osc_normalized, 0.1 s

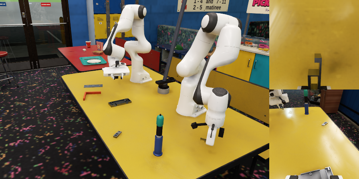R 419 -20 192, 22 89 -41, 97 -23 3, 44. L 233 737 54, -1 0 -100, -81 -58 1, 14. Camera 1015 1326 711, -45 -81 -39, -88 48 1

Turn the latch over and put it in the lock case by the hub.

[-0.007, 0.005, -0.001, 0.014, 0.001, -0.001, -0.09, 0.000, 0.000, 0.012, 0.000, 0.000, 0.000, 1.00]
